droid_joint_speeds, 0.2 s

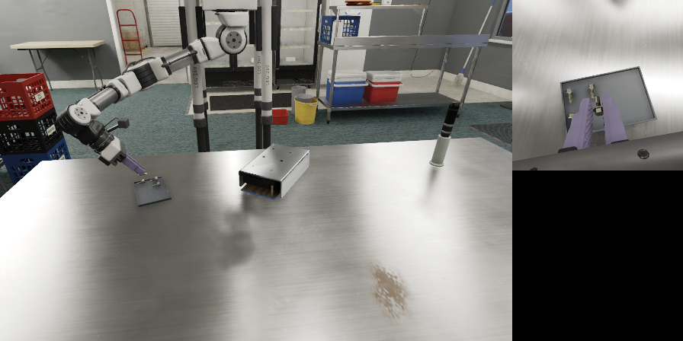R joints 82 71 -88 68 107 -101 59, 639 -313 77, -12 60 -79, 95 30 9, 14. Torso joints 689. Base. Camera 1513 -51 520, -88 10 -47, 11 99 -1

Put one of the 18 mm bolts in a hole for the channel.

[0.36, 0.21, 0.10, 1.18, -0.45, 0.47, 0.16, 0.92, -0.001, 0.000, 0.000, 0.00]
